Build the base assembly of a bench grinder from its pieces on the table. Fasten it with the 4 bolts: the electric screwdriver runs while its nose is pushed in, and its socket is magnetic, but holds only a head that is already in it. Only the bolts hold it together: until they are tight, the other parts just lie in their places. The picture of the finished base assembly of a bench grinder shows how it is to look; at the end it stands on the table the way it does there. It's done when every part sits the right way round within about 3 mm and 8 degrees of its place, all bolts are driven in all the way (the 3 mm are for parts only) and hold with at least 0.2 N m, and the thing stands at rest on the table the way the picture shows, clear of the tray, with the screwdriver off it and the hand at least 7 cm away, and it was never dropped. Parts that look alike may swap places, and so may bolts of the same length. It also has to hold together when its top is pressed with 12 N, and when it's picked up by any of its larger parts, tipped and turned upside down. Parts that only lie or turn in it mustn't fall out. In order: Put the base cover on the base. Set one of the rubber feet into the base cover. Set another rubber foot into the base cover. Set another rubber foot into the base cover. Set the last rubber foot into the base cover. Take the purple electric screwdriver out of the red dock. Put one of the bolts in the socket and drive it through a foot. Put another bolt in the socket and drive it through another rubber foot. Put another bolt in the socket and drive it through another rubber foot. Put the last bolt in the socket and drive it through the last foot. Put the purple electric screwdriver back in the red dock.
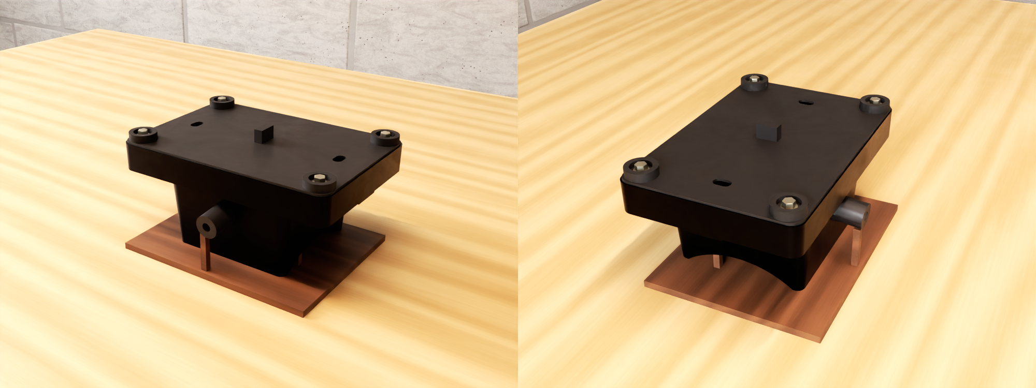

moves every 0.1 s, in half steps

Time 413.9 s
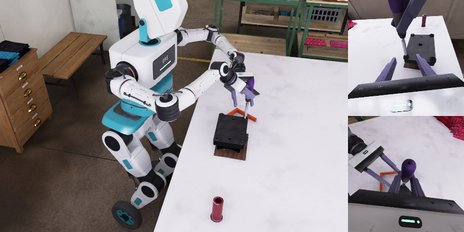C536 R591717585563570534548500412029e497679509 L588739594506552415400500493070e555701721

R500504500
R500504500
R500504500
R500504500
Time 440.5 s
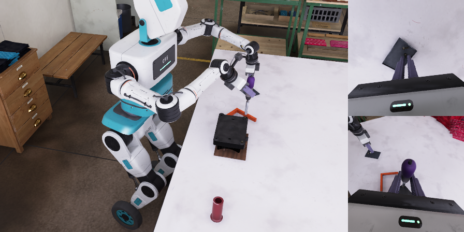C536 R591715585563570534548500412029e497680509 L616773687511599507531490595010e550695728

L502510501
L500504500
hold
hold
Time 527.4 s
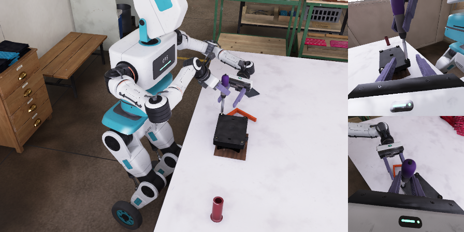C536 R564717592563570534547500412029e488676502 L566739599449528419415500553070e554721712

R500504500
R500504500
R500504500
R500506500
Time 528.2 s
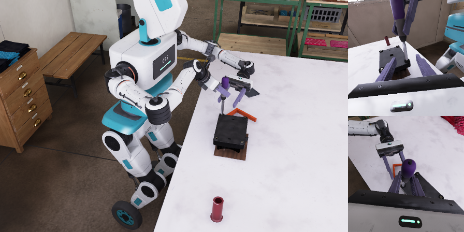C536 R564719592563570534547500412029e488678502 L566739599449528419415500553070e554721712

R500500500
hold
hold
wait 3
Re504526501
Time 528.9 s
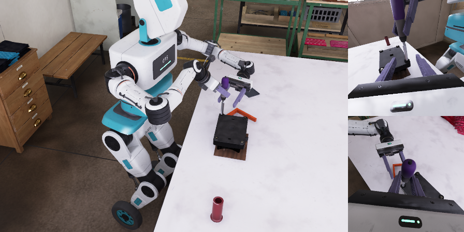C536 R564719592563570534547500412029e488678502 L566739599449528419415500553070e554721712

hold
hold
R500502500
R498506499
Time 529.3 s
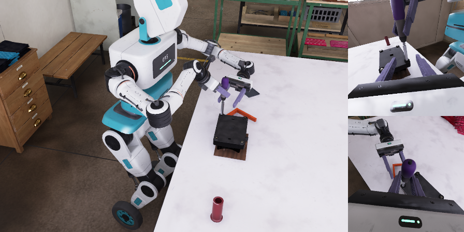C536 R564720592563570534547500412029e489681502 L566739599449528419415500553070e553720712

R497510501
R500514500
R500514500
R500512500
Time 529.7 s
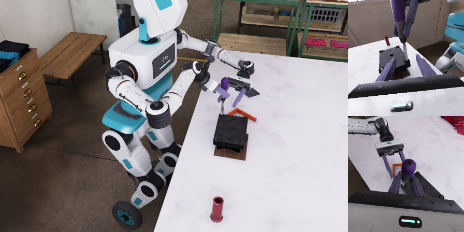C536 R564720592563570534547500412029e489682502 L566739599449528419415500553070e553720712

R500512500
R500514500
hold
hold
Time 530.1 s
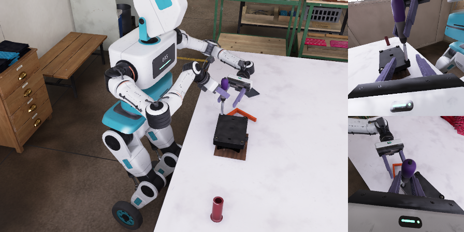C536 R564721592563570534547500412029e489682502 L566739599449528419415500553070e553720712

R502514501
hold
R500514500
hold
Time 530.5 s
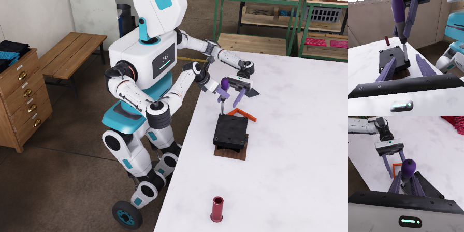C536 R564721592563570534547500412029e489682502 L566739599449528419415500553070e553720712

R500514500
hold
hold
R500514500
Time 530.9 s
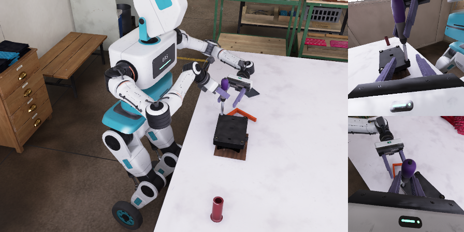C536 R564721592563570534547500412029e489682502 L566739599449528419415500553070e553720712

R500516500
hold
hold
hold
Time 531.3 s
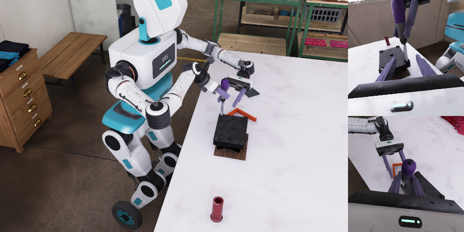C536 R564721592563570534547500412029e489683502 L566739599449528419415500553070e553720712

hold
hold
R502514501
hold
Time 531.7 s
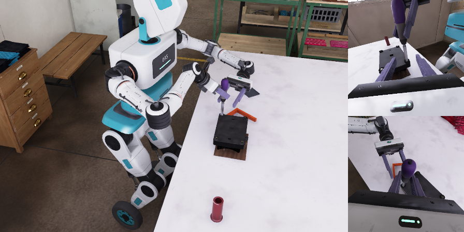C536 R564722592563570534547500412029e489683502 L566739599449528419415500553070e553720712

R500516500
hold
hold
hold
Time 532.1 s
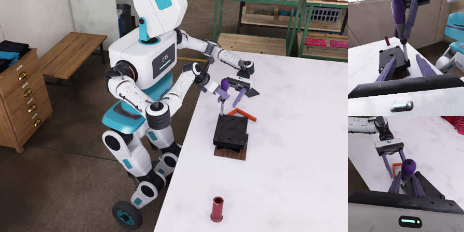C536 R564722592563570534547500412029e489683502 L566739599449528419415500553070e553720712

hold
hold
hold
R500514500
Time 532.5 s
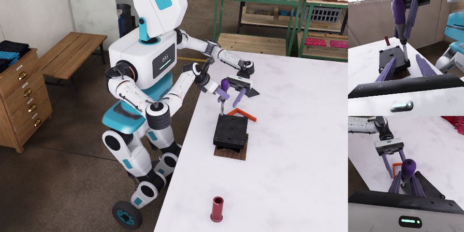C536 R564722592563570534547500412029e489683502 L566739599449528419415500553070e553720712

hold
R500514500
hold
R500514500
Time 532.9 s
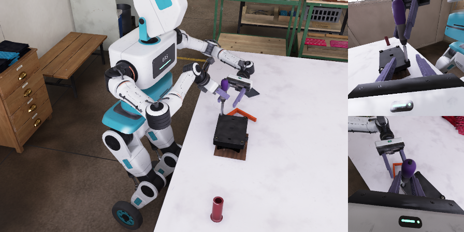C536 R564722592563570534548499412029e489683502 L566739599449528419415500553070e553720712

hold
hold
hold
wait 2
Re504536505
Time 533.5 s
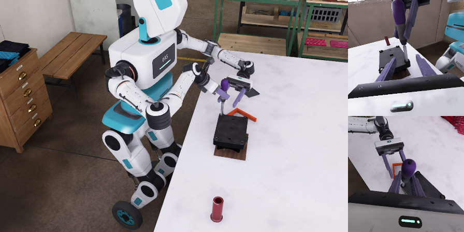C536 R564722592563570534547500412029e489683502 L566739599449528419415500553070e553720712

hold
hold
hold
hold
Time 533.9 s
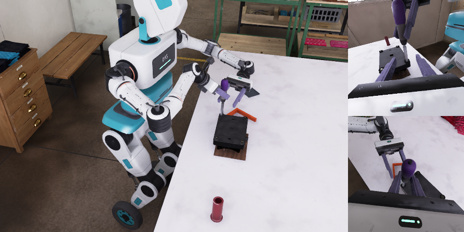C536 R564722592563570534547500412029e489687502 L566739599449528419415500553070e553720712

hold
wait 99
R500506500
R500490500
R500472500
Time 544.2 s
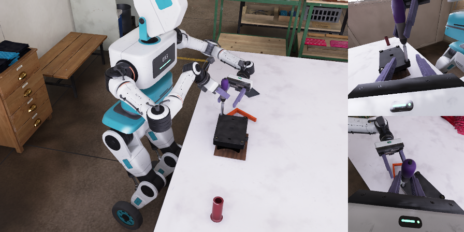C536 R564721592563570534547500412029e489686502 L566739599449528419415500553070e553720712

R500452500
R503442488498504499500
R512454472499510502500
R523468448499518502500
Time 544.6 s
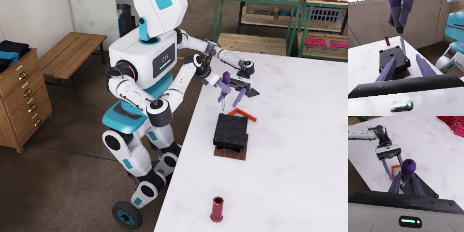C536 R565711589563571531544500410029e489680502 L566739599449528419415500553070e553720712

R529482423498528503500
R529494408498534503500
R528500403498536503500
R524502398498536503500
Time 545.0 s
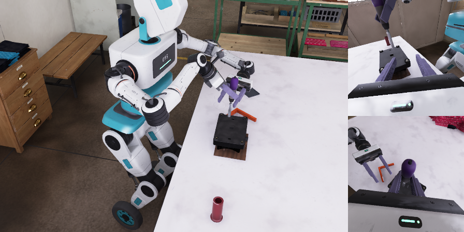C536 R571709570567573515522499402029e486677500 L566739599449528419415500553070e553720712

R520502397496538502500
R515504396497538501500
R511502396499536502500
R506502395499536502500
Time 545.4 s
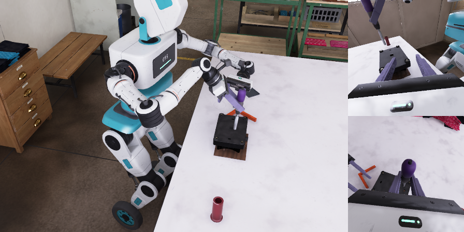C536 R575710547567574495494498400029e481677497 L566739599449528419415500553070e553720712

R503500397497536501500
R498502397497538501500
R492500395498538499500
R486500396498536499500
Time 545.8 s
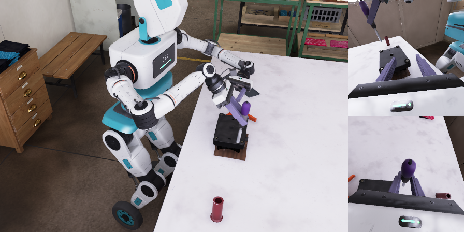C536 R575711524562574476466497406029e476677494 L566739599449528419415500553070e553720712

R480500399500538500500
R476498401498538499500
R473498401498538499500
R468496402498536499500
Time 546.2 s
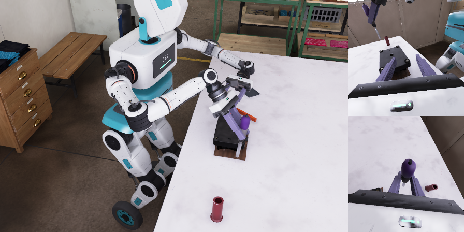C536 R570711502553574459441497419029e471677492 L566739599449528419415500553070e553720712

R464496405498536499500
R458496406498538496500
R454498408498538496500
R449500409497538498500
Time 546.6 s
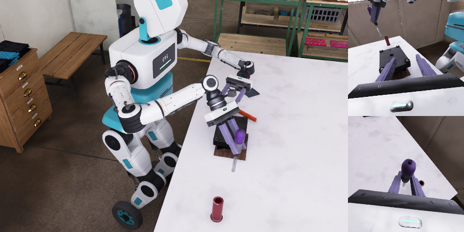C536 R561710481541573445421498439029e466677490 L566739599449528419415500553070e553720712

R443500410497538498500
R443504417498536496500
R444510430498534496500
R452520446497528498500
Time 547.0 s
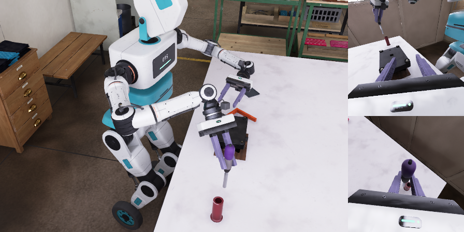C536 R549712463526571434407500463029e460678488 L566739599449528419415500553070e553720712

R467528463498520499500
R482526480500510500500
R494516491
R498506499
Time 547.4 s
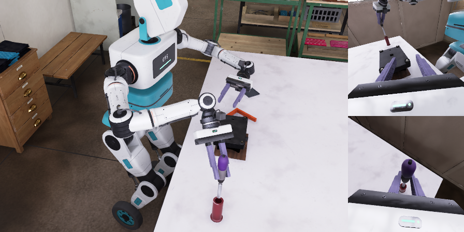C536 R544717457520570432404500472029e458680488 L566739599449528419415500553070e553720712

hold
hold
hold
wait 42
R500506500
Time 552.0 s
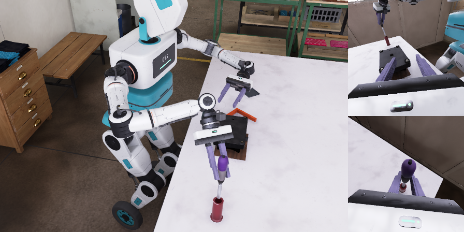C536 R544718457520570432404500472029e458681488 L566739599449528419415500553070e553720712

R500522500
R500536500
R502544501
R501548503
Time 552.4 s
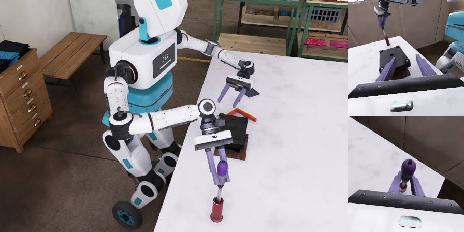C536 R545725457520570432404500472029e458683488 L566739599449528419415500553070e553720712

R499548502
R498544499
R500538500
R500536500
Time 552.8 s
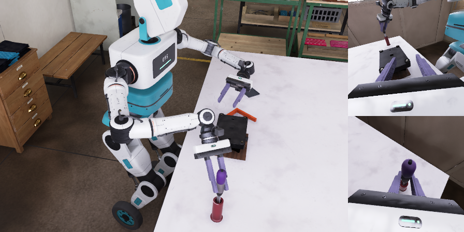C536 R544735457520570432404500472029e457687488 L566739599449528419415500553070e553720712

R499534502
R499532502
R499526502
R499524502
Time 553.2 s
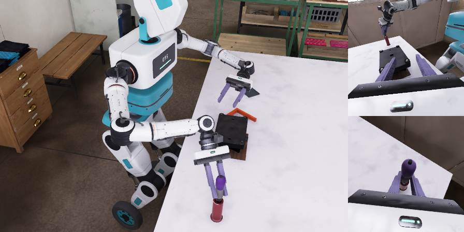C536 R544742457520570432404500472029e457690488 L566739599449528419415500553070e553720712

R502522501
R500516500
hold
hold
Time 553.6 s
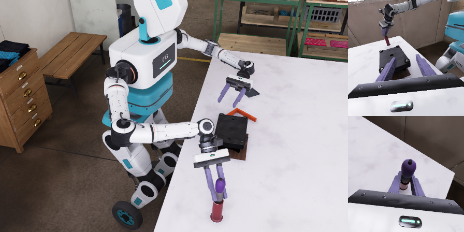C536 R544746457520570432404500472029e457691488 L566739599449528419415500553070e553720712

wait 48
R500502500500500500527
hold
hold
hold
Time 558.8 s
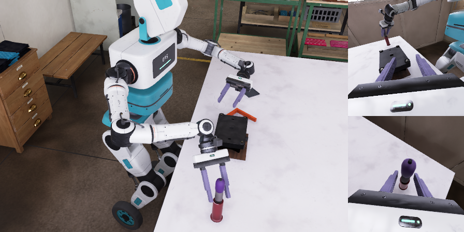C536 R544746457520570432404500472056e457691488 L566739599449528419415500553070e553720712

hold
hold
R498492506 L502498501
R496480517 L502494504
R491466530 L505482511
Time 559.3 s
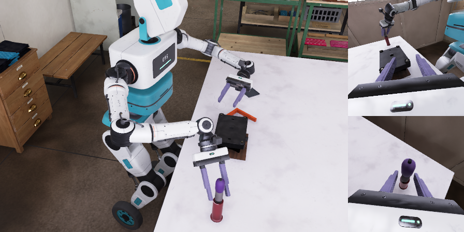C536 R544744459520570432404500472056e457690488 L567738599449528419415500553070e553719712

R488456543 L508464517
R488454545 L512448525
R490462536 L516434533
R494478523 L516434533
